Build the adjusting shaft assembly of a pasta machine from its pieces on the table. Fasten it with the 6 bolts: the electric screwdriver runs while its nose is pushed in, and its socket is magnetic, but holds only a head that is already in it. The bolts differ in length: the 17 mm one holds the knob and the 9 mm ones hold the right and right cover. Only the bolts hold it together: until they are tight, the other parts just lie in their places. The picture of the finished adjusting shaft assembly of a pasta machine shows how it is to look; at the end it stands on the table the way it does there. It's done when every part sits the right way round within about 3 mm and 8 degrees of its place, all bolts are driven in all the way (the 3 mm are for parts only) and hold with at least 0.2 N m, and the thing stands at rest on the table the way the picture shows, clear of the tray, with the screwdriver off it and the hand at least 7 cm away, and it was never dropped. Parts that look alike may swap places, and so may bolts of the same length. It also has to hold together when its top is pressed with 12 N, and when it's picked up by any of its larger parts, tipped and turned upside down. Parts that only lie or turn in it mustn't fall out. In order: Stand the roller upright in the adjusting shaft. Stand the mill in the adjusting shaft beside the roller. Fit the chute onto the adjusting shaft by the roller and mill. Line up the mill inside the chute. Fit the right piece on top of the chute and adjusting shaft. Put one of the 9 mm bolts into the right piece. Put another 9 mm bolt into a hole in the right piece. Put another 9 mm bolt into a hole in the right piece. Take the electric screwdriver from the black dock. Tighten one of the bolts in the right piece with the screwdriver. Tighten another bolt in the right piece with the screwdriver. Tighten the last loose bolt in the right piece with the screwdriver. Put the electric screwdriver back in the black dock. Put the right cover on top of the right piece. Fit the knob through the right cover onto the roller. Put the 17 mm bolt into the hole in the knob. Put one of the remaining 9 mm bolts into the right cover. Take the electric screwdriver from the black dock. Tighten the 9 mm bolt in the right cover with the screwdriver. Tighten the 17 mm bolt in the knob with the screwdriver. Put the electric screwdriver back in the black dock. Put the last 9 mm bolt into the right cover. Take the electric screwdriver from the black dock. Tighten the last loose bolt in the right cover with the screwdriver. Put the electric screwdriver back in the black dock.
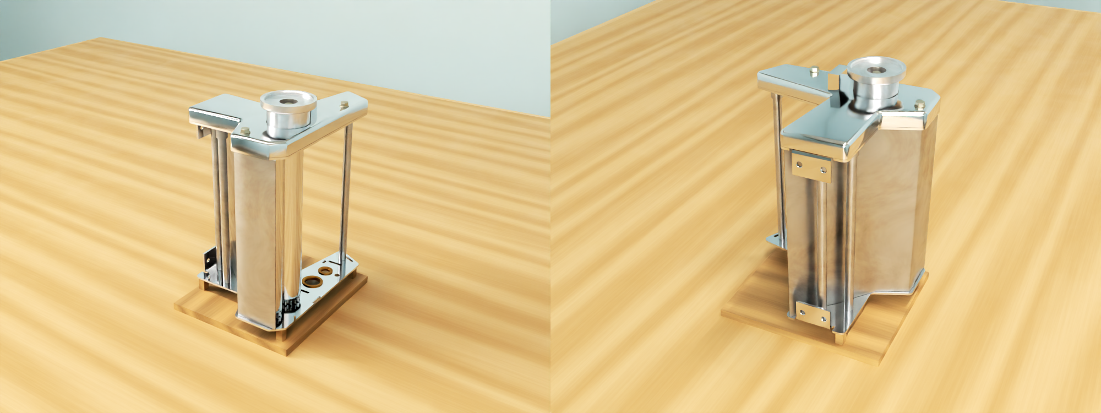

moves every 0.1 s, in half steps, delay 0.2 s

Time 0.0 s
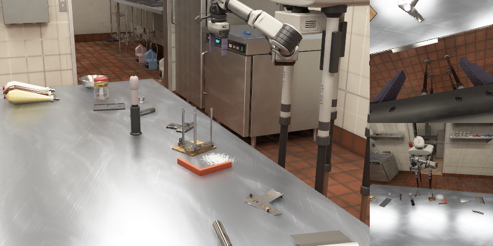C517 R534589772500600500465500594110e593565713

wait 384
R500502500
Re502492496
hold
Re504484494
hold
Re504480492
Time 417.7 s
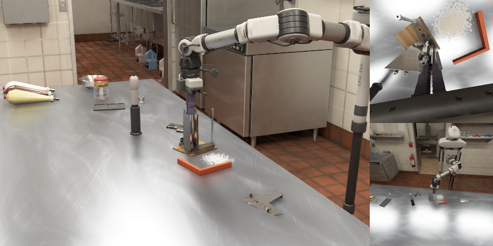C517 R504624670500600501535501406006e578543624

hold
hold
hold
hold
hold
R500498500500500500515
R500498500500500500506
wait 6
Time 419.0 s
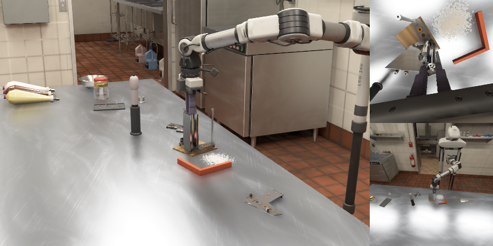C517 R504624670500600501535501406012e578543624

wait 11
R500496500
R500486500
R500474500
R506466498
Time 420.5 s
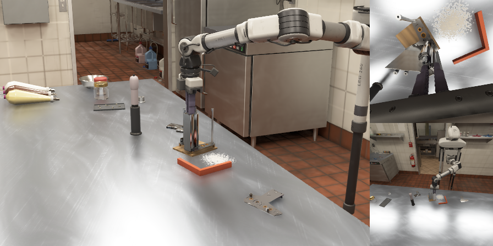C517 R504624670500600501535501406012e578543624

R516466497
R526472495
R528480495
R522488497
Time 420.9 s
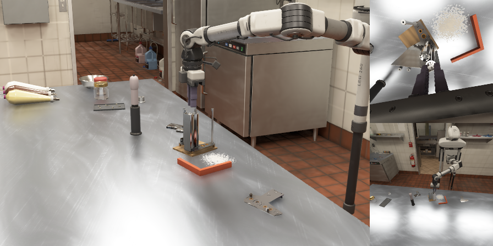C517 R506617670500600501535501406012e580539623

R512496500
hold
hold
hold
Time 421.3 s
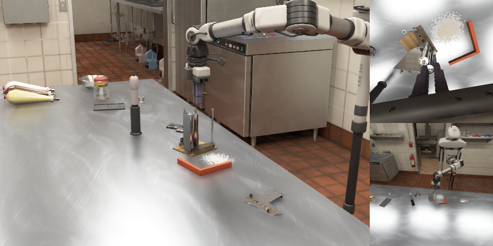C517 R510615670500600501535501406012e583536620

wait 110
R500498496500500500504
R504494486
R511494472500500500507
R520504447502500498500
R526516429502500498509
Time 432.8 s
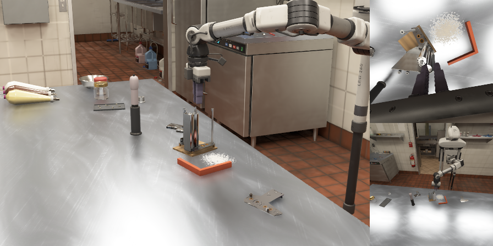C517 R510614668500600501535501406017e584536619

R531524417502500498500
R535526413502498498510
R537528411502498496500
R535528411502500496511
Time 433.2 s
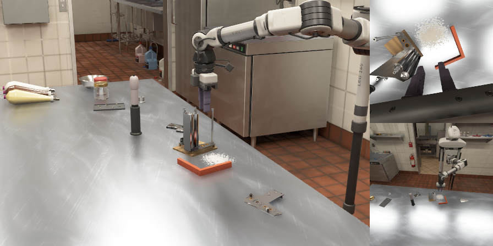C517 R516617652501600502535502407035e591536610

R535530409502500496500
R537530407504500496512
R537530407504500496500
R535530407502498496511
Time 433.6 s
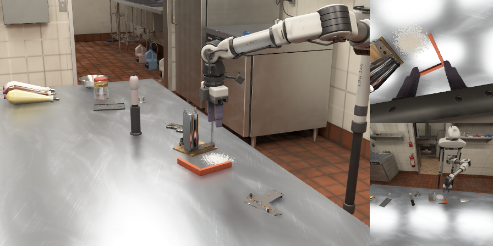C517 R524624632504600504536502407056e601539600

R533530409502498496500
R533530409502500496512
R535530409502500494500
R537530411504500494510
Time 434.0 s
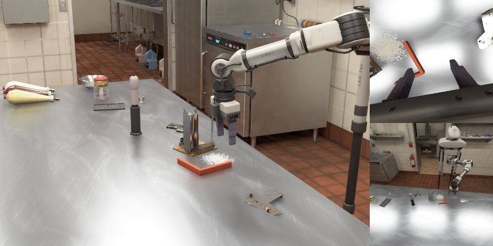C517 R532630612507600506537503407079e611543592

R537528409
R537528407502498498509
R537528409502498496500
R535528411502500496505
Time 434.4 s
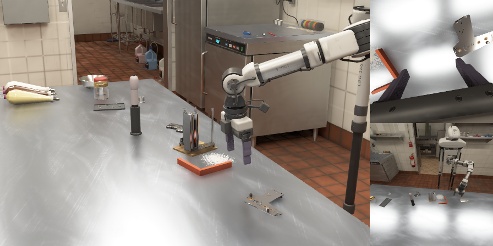C517 R540637593510599508537504407101e618548587

R531526417
R526520427500500498500
R520516445
R515512465
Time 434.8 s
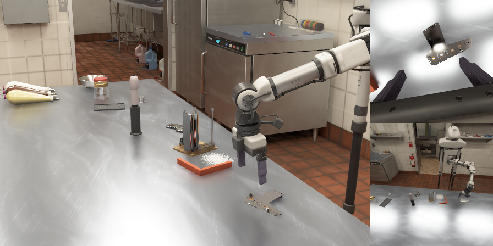C517 R547642574512599510537505407108e623554585

R507506484
hold
R500500500
hold
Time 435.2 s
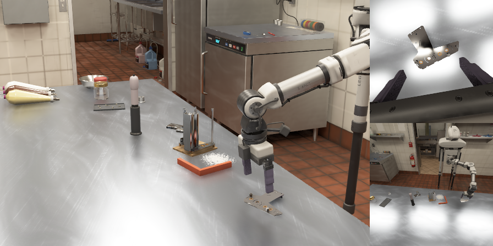C517 R549644568513599510538505407108e624556584

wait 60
R500510500
R500522502
R502534502
R502538502
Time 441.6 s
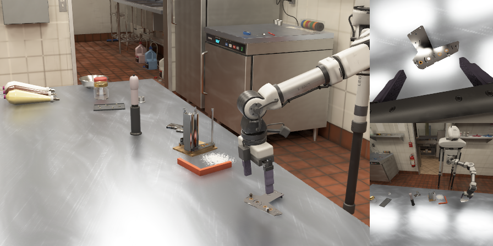C517 R550646568513599510538504407108e624556584

R504538502
R504534502
R502530500
R502526502
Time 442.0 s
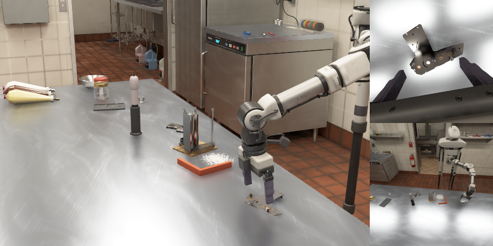C517 R550654568513599510538504407108e623561584

R504524502
R504520502
R504514502
hold
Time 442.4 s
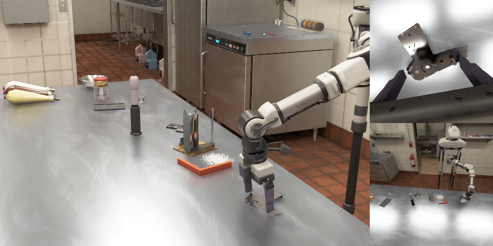C517 R551659569513599510538505407108e623564585

hold
R500500500500498500460
R500500500500498500460
R500500500500500500460
hold
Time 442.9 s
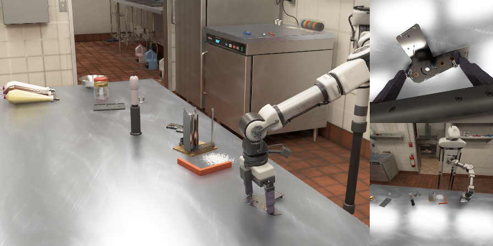C517 R551660569513599510538504408108e623565585

hold
R500500500500500500490
R500500500500500500490
R500500500500500500490
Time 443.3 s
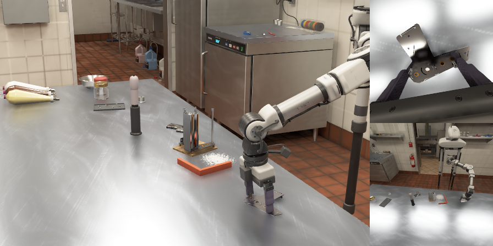C517 R551660569513599510538504408099e623565585

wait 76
R500488500
R498470500
R496446506500496500500
R492426514500490500500
R491412520498482500500
R491404526498478500500
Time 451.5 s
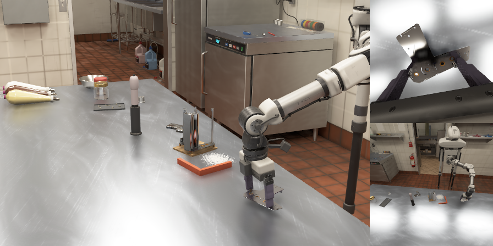C517 R551654569512599510539504408099e624561584

R491402528498476500500
R489402528498474500500
R487402532498472500500
R487402534498470498500
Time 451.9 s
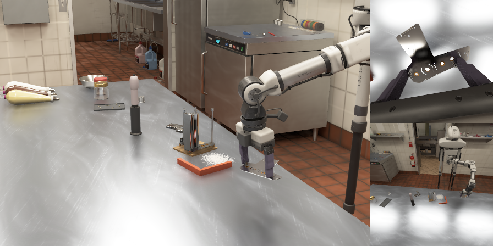C517 R549634574510599510553503415099e627548584

R483410545498468498500
R478426561498466500500
R469448577496464500500e488476512
R463468587496464500500
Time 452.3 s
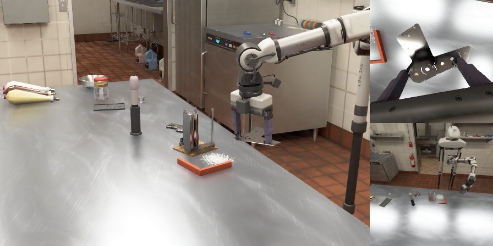C517 R546614582508599510570501429099e628535587

R459486593496464500500e468502511
R459494595496462500500e464508511
R461498597498462500500
R461498597496462500500e455494524
